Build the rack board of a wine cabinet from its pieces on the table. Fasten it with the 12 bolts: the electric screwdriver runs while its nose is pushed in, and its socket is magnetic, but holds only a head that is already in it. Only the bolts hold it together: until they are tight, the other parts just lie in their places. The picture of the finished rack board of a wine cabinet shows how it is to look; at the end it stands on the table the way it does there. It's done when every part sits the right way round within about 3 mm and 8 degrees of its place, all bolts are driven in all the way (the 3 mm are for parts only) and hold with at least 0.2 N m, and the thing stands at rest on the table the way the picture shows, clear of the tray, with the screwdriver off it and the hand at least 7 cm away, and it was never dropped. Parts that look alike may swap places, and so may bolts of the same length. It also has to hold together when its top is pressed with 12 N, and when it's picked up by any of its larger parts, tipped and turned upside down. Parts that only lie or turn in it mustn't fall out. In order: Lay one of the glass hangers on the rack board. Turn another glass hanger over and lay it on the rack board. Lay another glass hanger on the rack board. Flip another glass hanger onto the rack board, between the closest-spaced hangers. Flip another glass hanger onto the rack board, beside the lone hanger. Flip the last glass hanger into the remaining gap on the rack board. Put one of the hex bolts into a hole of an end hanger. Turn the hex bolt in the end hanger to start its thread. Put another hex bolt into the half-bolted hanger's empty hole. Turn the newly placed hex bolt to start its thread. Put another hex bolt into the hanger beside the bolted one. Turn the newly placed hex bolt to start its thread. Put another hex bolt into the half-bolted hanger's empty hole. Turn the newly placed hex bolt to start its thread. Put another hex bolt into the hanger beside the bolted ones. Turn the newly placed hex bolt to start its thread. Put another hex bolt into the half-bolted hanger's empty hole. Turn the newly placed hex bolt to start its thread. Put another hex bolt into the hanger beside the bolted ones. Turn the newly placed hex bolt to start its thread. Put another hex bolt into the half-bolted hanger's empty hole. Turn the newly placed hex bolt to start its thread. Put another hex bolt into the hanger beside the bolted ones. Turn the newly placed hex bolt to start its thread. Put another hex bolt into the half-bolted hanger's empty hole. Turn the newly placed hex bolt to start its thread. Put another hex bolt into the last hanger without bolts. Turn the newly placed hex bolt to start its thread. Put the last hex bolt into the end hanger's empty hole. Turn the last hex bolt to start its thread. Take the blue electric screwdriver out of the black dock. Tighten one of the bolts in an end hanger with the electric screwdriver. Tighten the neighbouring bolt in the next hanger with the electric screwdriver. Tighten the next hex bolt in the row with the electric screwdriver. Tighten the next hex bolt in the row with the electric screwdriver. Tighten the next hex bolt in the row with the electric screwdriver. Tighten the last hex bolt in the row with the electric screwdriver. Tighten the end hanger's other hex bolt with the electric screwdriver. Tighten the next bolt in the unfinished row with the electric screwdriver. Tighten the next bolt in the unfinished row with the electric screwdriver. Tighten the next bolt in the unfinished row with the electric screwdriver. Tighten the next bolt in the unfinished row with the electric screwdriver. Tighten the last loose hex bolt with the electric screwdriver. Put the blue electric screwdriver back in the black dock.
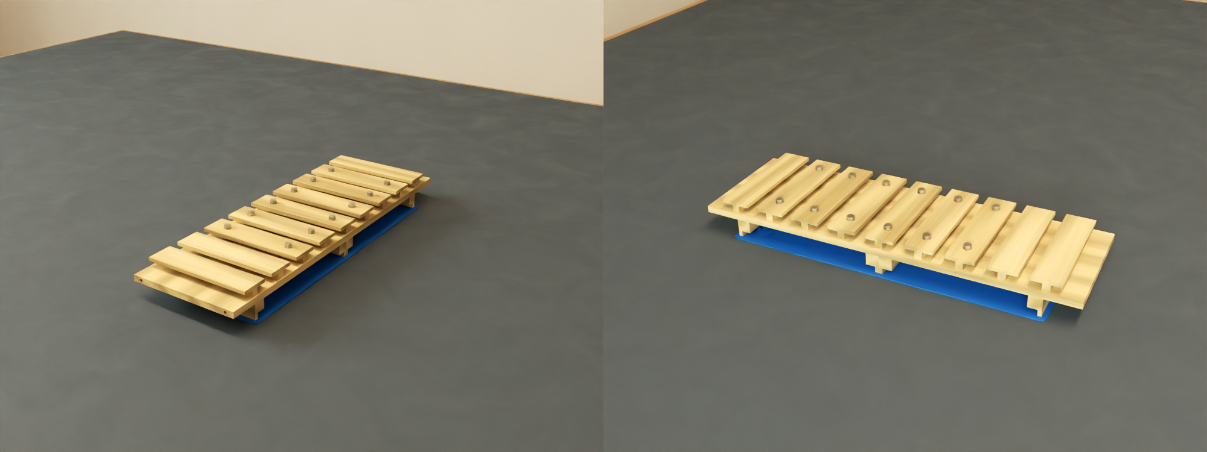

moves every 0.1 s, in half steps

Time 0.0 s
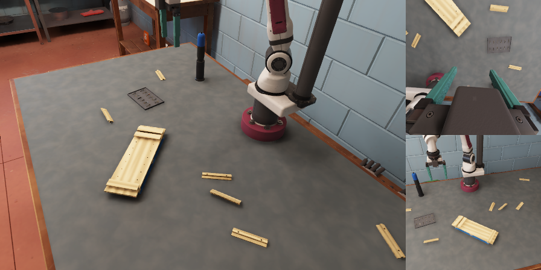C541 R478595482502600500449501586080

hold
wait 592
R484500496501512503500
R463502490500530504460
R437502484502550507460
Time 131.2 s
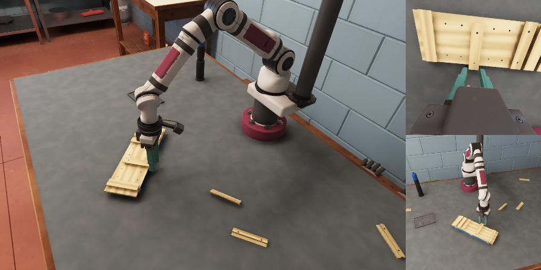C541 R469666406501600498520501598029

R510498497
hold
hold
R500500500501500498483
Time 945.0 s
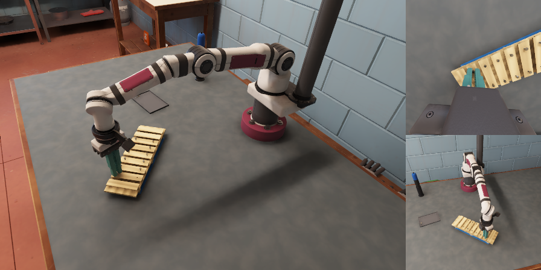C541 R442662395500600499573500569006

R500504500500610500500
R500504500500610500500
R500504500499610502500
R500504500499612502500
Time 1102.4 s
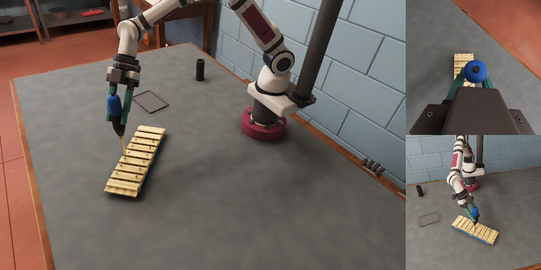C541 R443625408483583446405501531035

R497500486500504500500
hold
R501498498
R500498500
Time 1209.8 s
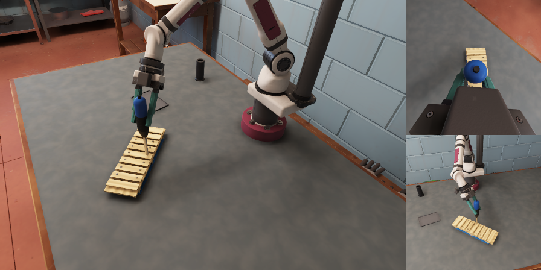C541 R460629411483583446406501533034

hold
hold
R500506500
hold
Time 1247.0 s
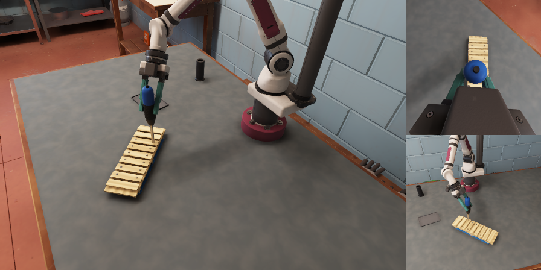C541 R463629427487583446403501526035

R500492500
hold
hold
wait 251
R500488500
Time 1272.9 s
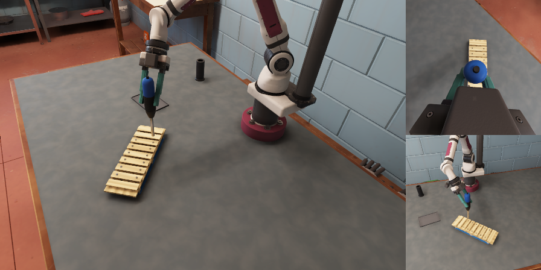C541 R465621427486583447403500525035

R512446541506520483500
R510454568509542471500
R508470591512562462500
R503486608517576457500
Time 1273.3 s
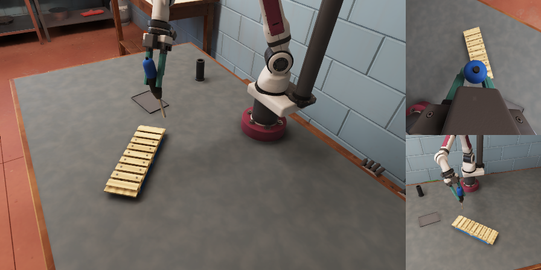C541 R467613443489589457418517555035

R503498619517582457500
R506506622518586460500
R509514621520586465500
R514516619523586468500
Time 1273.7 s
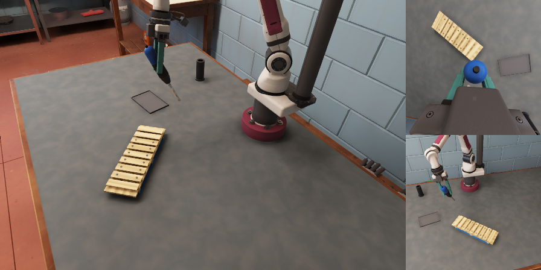C541 R468615468493596474470523592035

R519514617522584472500
R525510614522584476500
R526510615525584480500
R531506615528586483500
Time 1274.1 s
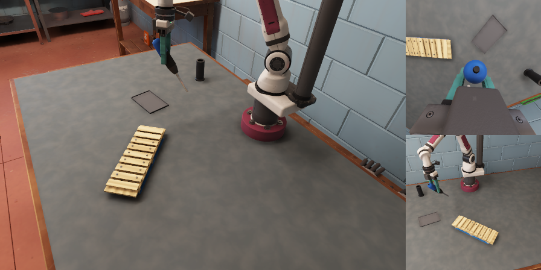C541 R473617491499600491530509595035

R538500613529586485500
R545492612530584490500
R549490611531584493500
R554486611532586495500
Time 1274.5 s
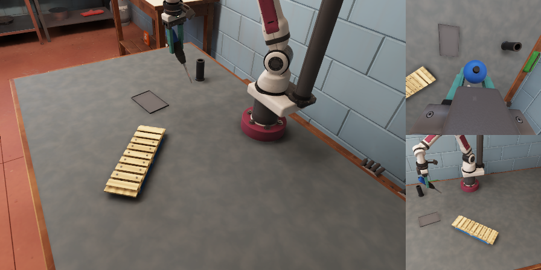C541 R483616514506599510579489561035

R555484607535586498500
R557480603538584502500
R559480604541584505500
R559482602542580508500
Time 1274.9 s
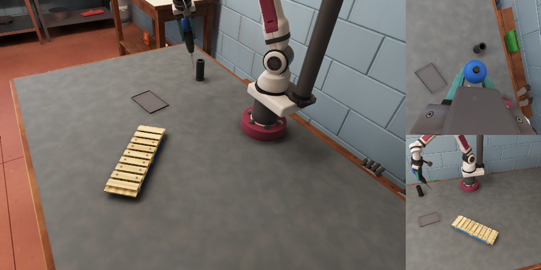C541 R495612535515594530599484503035

R562484601543578510500
R558488593541568509500
R550492581537556510500
R536498563529538507500
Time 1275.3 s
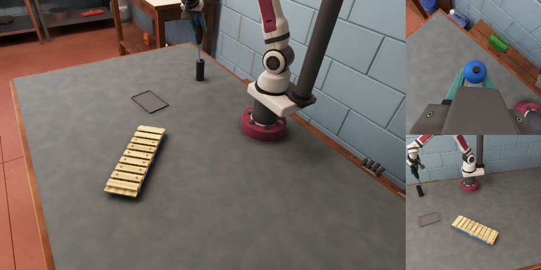C541 R506610553525586545590497457035

R525502546522526504500
R513504528513514501500
R506502513
hold
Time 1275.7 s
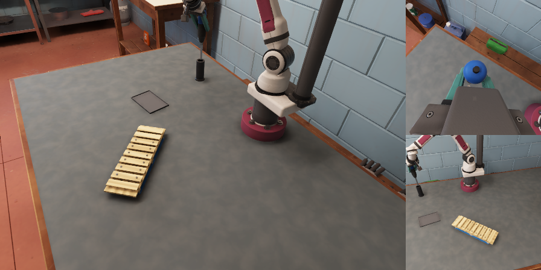C541 R508611558528583549586501449035

R500498500
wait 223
R500500500
R500518500
R500540500
R497554501
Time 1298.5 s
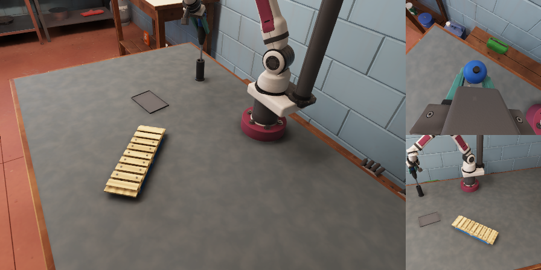C541 R508615558528582549586501449035

R498558499
R498558499
R498556499
R498542499
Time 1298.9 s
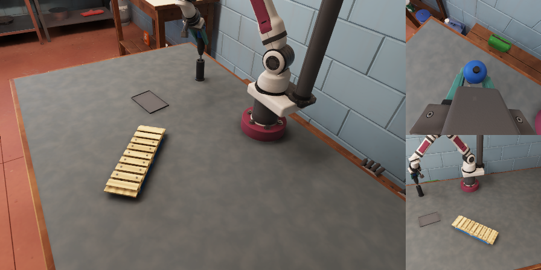C541 R508628558528582549586501449035

R498524499
R501514498
R501512498
R500508500
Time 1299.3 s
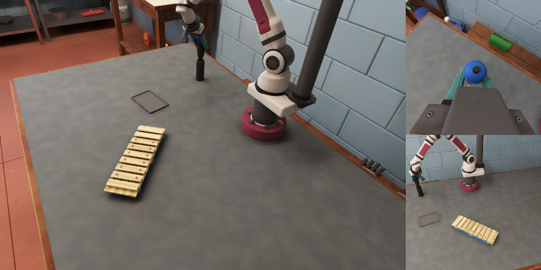C541 R508632558528582549586501449035

hold
hold
hold
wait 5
R500502500
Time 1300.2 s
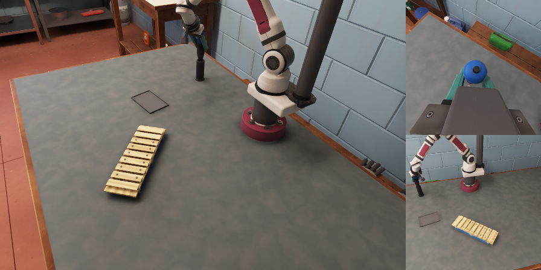C541 R508633558528583549586501449035

R500506500
R501508498
R501506498
R500506500
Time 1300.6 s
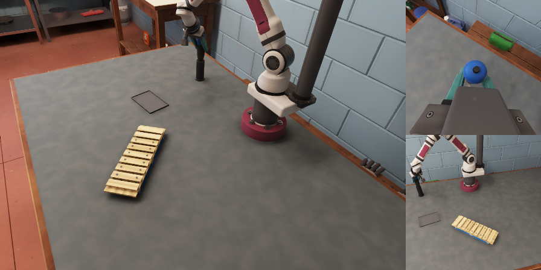C541 R508635558528583549586501449035

R500506500
R498506499
R498504499
R500504500
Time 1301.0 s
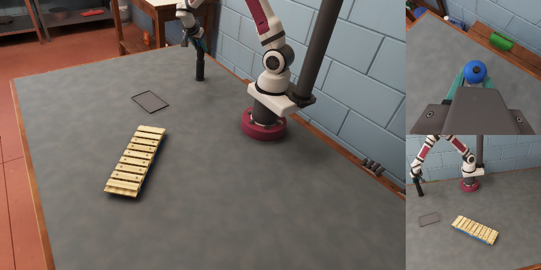C541 R508636558528582549586501449035

R501504498499500502500
R499504497
R499504497
R500498500500500500500
hold
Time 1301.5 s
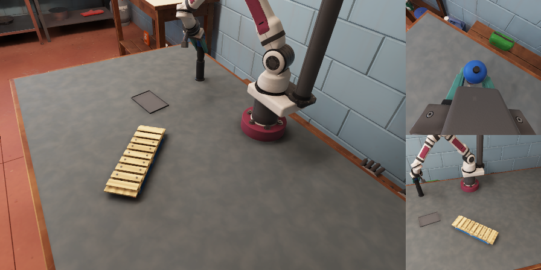C541 R508636558528582550586501449035

hold
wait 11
R500500500500500500527
hold
hold
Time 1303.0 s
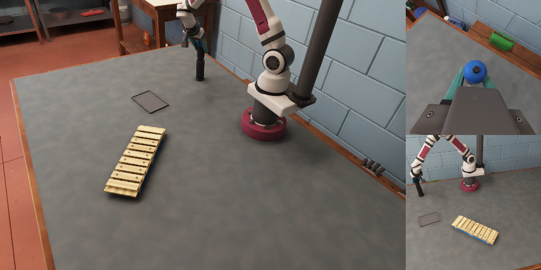C541 R508636558528582550586501449045

hold
hold
hold
R497494497
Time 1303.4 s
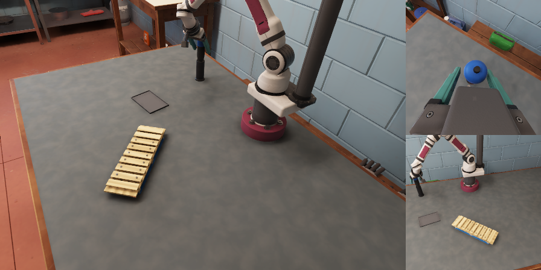C541 R508636558528582550586501449062

R493484491
R489468483
R485452477
R484440475
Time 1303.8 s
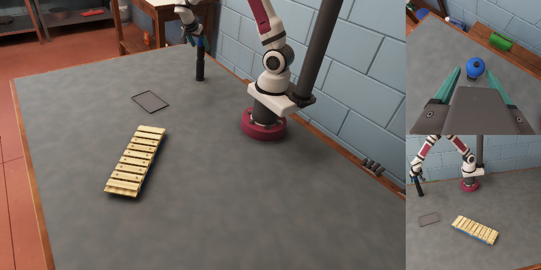C541 R506630555528582550586502449062

R483436476
R488448480
R494472489
hold
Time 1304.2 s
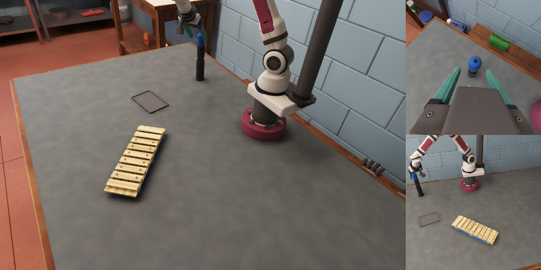C541 R504620551528582550586502449062

hold
hold
hold
hold
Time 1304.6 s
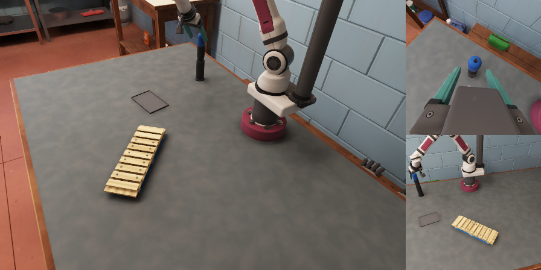C541 R504620551528582550586501449062

hold
hold
hold
hold
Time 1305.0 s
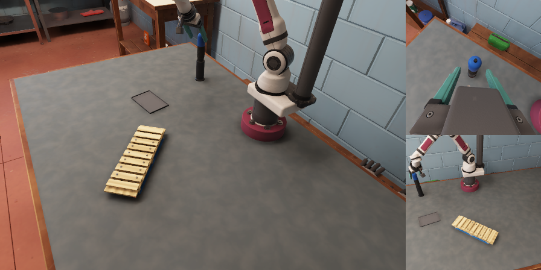C541 R504620551528582550586501449062

done
